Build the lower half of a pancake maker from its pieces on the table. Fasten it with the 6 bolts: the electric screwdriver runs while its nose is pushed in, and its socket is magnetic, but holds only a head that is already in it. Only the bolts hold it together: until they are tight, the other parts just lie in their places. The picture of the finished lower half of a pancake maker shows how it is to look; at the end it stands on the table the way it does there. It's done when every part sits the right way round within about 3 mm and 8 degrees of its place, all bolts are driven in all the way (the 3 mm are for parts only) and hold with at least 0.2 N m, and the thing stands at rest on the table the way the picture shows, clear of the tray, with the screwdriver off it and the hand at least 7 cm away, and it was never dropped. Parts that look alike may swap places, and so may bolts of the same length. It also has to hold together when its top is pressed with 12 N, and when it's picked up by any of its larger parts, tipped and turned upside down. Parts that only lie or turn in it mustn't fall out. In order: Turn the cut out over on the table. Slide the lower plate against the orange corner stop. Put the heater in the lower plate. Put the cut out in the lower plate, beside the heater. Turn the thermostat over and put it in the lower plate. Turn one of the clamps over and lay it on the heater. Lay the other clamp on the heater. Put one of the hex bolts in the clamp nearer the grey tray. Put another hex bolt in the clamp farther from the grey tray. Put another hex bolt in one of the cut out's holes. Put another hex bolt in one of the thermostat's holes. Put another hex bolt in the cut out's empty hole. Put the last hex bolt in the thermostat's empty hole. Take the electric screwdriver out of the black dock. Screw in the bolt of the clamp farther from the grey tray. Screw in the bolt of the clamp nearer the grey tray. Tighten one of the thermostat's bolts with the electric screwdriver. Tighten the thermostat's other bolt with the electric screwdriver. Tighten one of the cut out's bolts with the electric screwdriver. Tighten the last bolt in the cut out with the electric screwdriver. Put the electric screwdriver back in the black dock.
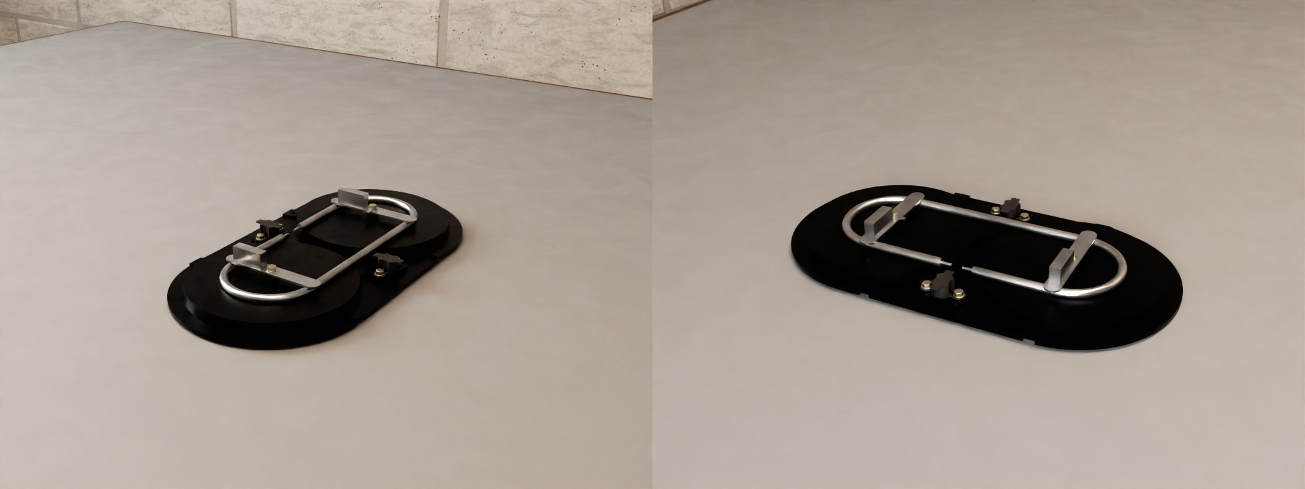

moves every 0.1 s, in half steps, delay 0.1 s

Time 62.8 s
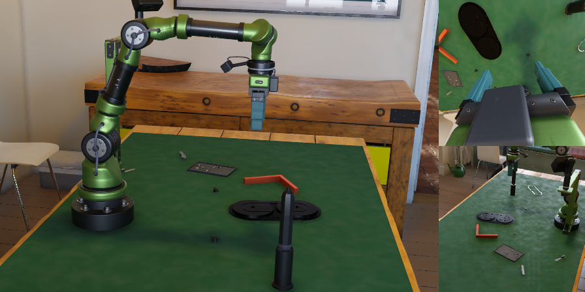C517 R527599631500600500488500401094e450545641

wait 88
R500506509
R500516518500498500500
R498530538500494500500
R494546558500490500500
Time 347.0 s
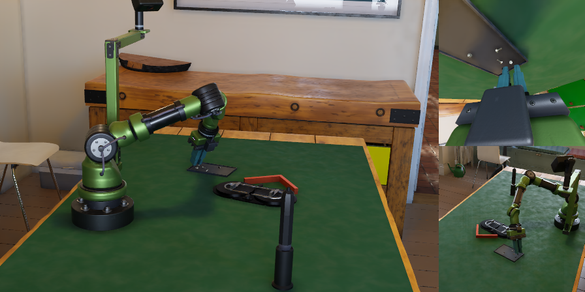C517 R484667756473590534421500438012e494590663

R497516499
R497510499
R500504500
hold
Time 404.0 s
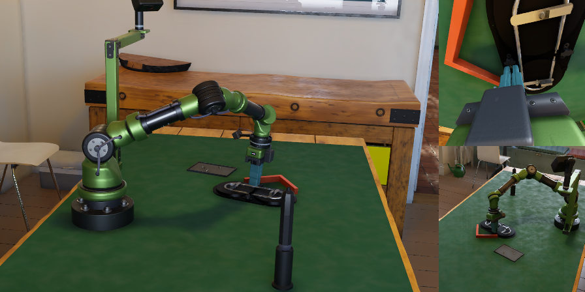C517 R532669711491600505457500410006e495586647

R500500500500500500505
R500500500
hold
hold
hold
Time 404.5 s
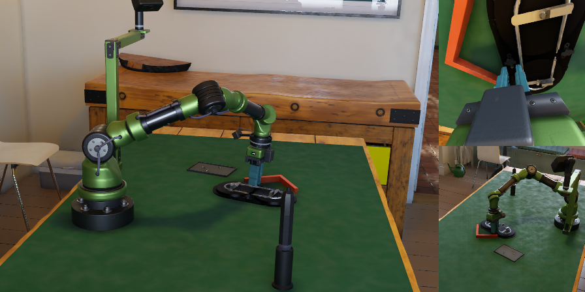C517 R532668711491600505457500410015e495586647

hold
hold
hold
hold
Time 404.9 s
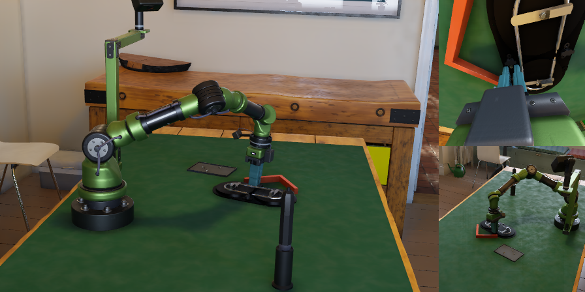C517 R532668710491600505457500410011e495586647

hold
hold
hold
hold
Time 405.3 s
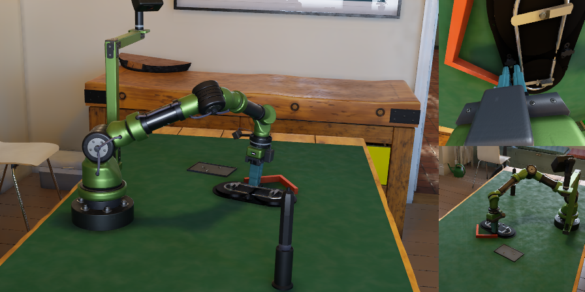C517 R532668710491600505457500410011e495586647

hold
hold
hold
hold
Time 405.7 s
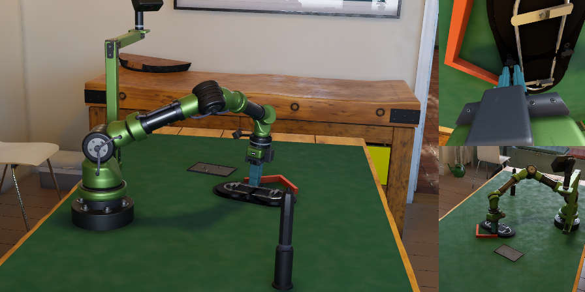C517 R532668710491600505457500410011e495586647

hold
hold
hold
hold
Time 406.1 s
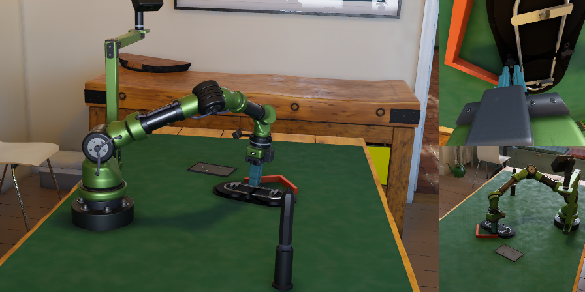C517 R532668710491600505457500410011e495586647

hold
hold
hold
hold
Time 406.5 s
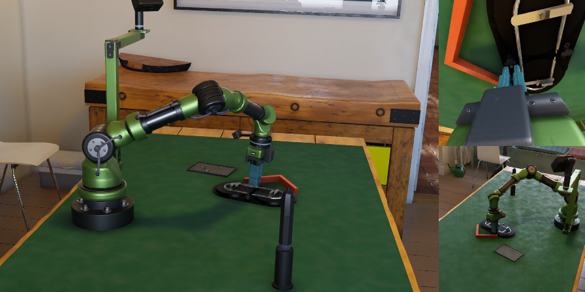C517 R532668710491600505457500410011e495586647

hold
hold
hold
hold
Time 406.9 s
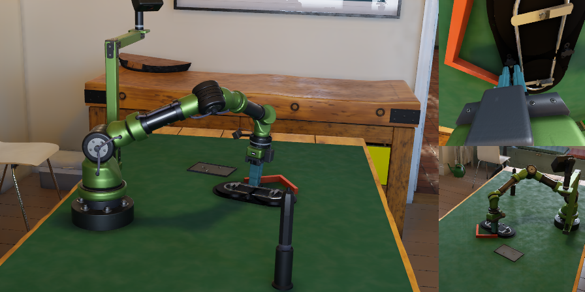C517 R532668710491600505457500410011e495586647

hold
hold
hold
hold
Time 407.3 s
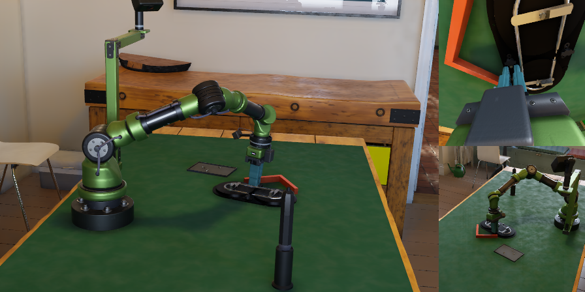C517 R532668710491600505457500410011e495586647

hold
hold
hold
hold
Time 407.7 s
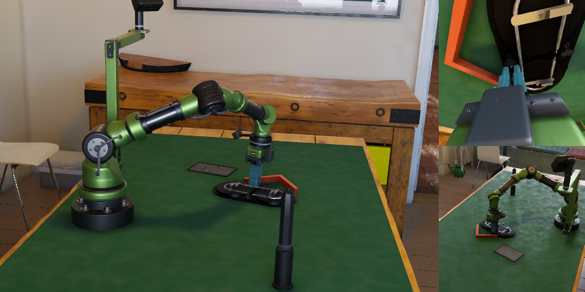C517 R532668710491600505457500410011e495586647

hold
hold
hold
hold
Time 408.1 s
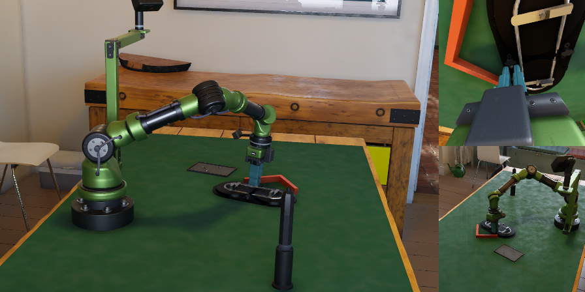C517 R532668711491600505457500410011e495586647

hold
hold
hold
hold
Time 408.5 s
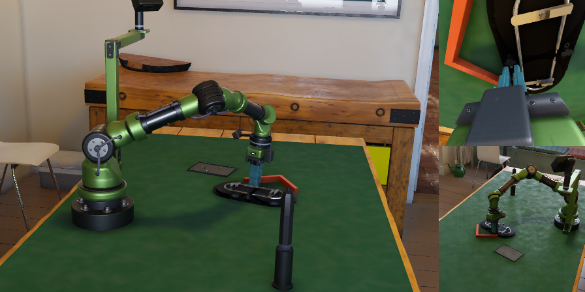C517 R532668711491600505457500410011e495586647

hold
hold
hold
hold
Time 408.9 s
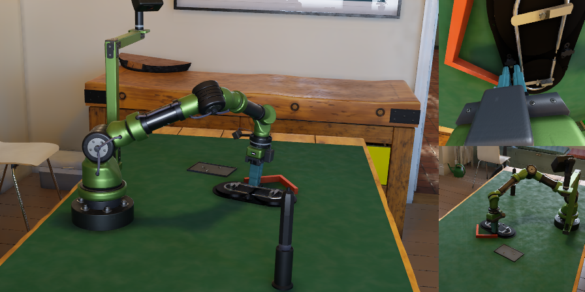C517 R532668711491600505457500410011e495586647

hold
hold
hold
hold
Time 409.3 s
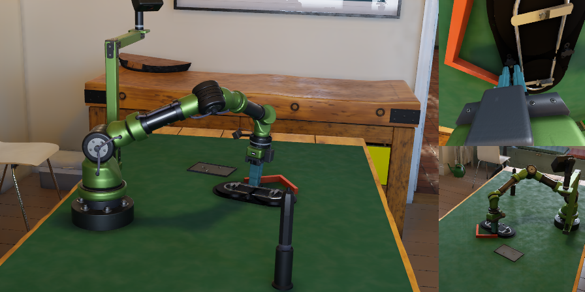C517 R532668711491600505457500410011e495586647

hold
hold
hold
hold
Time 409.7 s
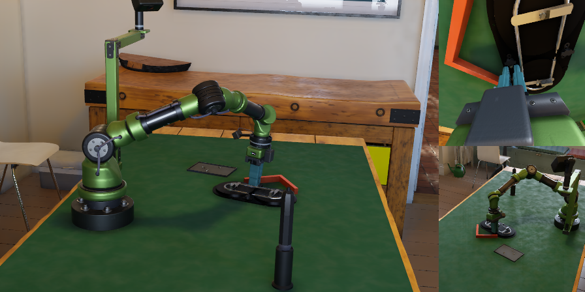C517 R532668710491600505457500410011e495586647

hold
R500492500
R500482500
R494470505500494500500
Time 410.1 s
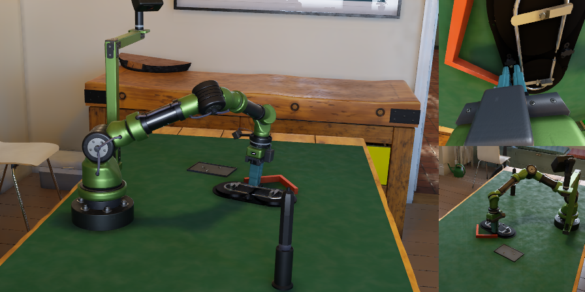C517 R532668710491600505457500410011e495585647

R486462513498486501504
R466466531495468503500
R444478551493448503500e493494545
R430490566493432508500
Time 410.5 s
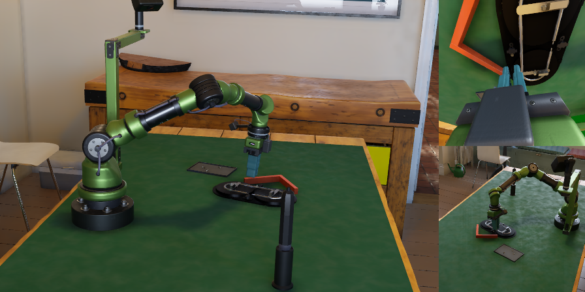C517 R528661714490599502468499405011e493582650

R420500575494424510497
R418504579495420513500
R416504579494420516500
R418504574495424518507e481528586
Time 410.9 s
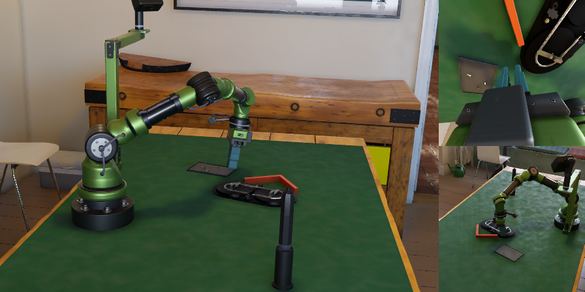C517 R512660729485598490522494403015e491583665

R420504569498428519500
R435514555500442518500
R454528539500460513500
R474534521501478506500
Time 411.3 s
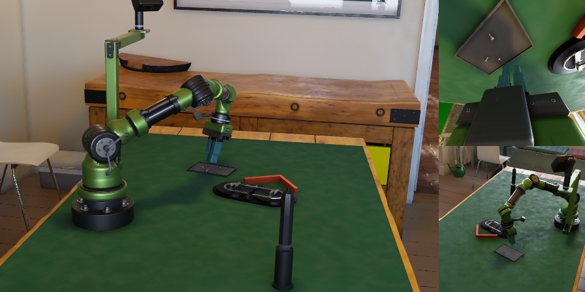C517 R495662743480596479567498426012e485589682

R488528508
R496518502
R499508503500500500500
hold
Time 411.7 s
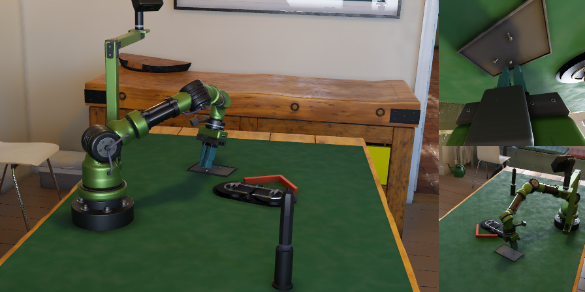C517 R492667746480595477574500433012e485593686

R500498500
hold
hold
hold
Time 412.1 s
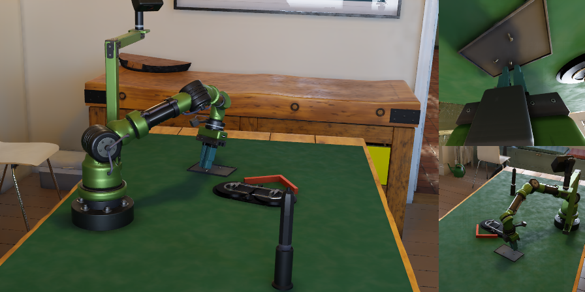C517 R492667746480595477574499433012e485593686

hold
hold
hold
hold
